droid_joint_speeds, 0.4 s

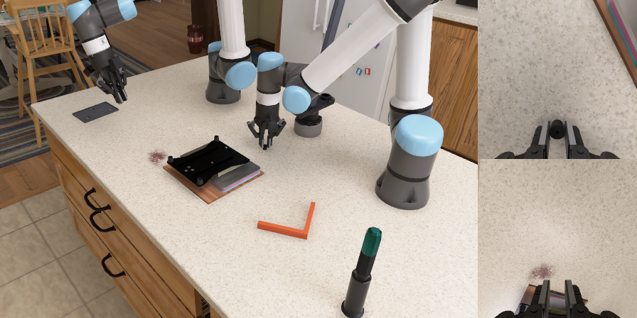R joints -17 6 108 100 75 46, 538 -359 175, -16 32 -94, -90 -43 1, 17. L joints 54 11 129 141 90 114, 206 -8 37, 0 0 -100, 87 -50 0, 16. Camera 1036 817 761, -54 -62 -57, -76 65 1

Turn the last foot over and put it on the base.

[-0.21, 0.09, -0.05, -0.51, -0.44, -0.25, 0.75, -0.04, -0.23, -0.12, -0.34, -0.05, -0.01, 0.90]
